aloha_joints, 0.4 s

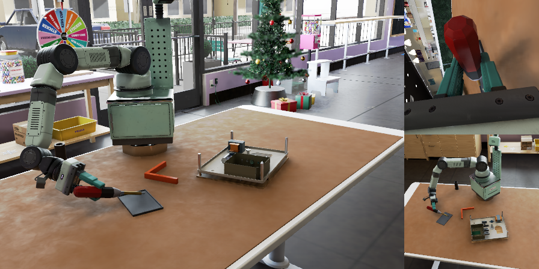R joints 34 78 10 78 68 67 108, 555 -90 67, 37 86 -35, 3 -39 -92, 31. Camera 1654 178 572, -95 4 -30, 5 100 -2
[0.601, 1.359, 0.174, 1.356, 1.193, 1.166, 1.882, 0.33]

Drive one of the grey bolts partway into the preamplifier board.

[0.607, 1.362, 0.168, 1.308, 1.184, 1.190, 1.916, 0.00]
